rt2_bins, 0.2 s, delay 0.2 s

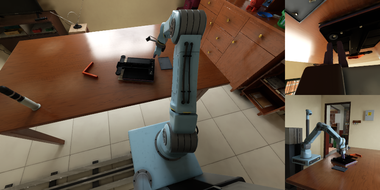R 657 -88 96, 13 27 -95, -90 44 0, 11. Base. Camera 8 168 616, 52 -13 -84, -24 -97 0

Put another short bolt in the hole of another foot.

0 125 128 125 146 113 89 216 128 128 128
